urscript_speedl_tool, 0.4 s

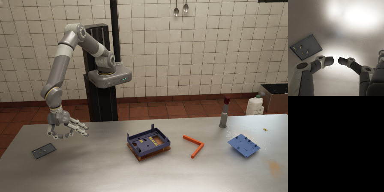R -458 803 1040, 5 100 2, 98 -5 20, 10, tips 0 -17 158, 30 124 157, 0 16 161, -30 124 157. Base. Camera 883, -1 47 88, 100 2 0

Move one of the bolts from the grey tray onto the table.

speedl(in_tool([0.025, -0.211, 0.027, 0.03, 0.00, 0.06]), a=5)
rq_move(238)
set_thumb([0.000, 0.000, 0.000])
set_index([0.000, 0.000, 0.000])
set_middle([0.000, 0.000, 0.000])
set_ring([0.000, 0.000, 0.000])
set_base([0.000, 0.000, 0.000])
